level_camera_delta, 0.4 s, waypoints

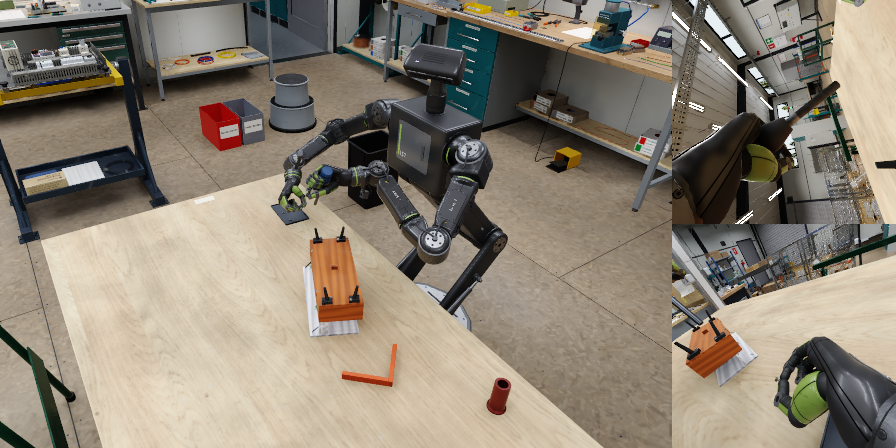R -108 1020 1580, 56 50 -66, -76 -1 -65, 0, tips 18 40 106, 20 52 108, 7 44 66, -10 42 58, -21 41 53. L -64 823 1369, -65 27 -71, 76 27 -59, 0, tips 16 -43 124, 17 -53 123, 6 -42 78, -10 -38 75, -23 -36 72. Base. Camera 1103, 1 56 83, 100 -2 0

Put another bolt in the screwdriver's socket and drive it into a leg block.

R506488489479497480500t500503499i500496497m500500500r500500500l500499500 L484529583498492506500t503486495i502512495m500499496r500498491l502498487 B500500500
